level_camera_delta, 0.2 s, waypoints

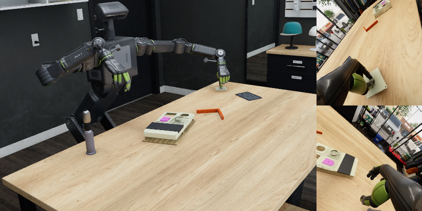R -204 468 1670, -1 100 -1, 77 0 -64, 56, tips 15 11 124, 24 82 126, 6 82 126, -9 40 66, -21 39 59. L 387 703 2391, 0 100 -1, -5 1 100, 0, tips 15 -37 124, 16 -55 125, 6 -45 63, -10 -43 56, -22 -42 51. Base. Camera 731, -2 32 95, 100 6 0

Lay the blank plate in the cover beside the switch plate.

R500500500500500500501t500500500i500500500m500500500r500500500l499500500 L500499501t503489496i502511496m500500500r500500500l500500500 B500500500
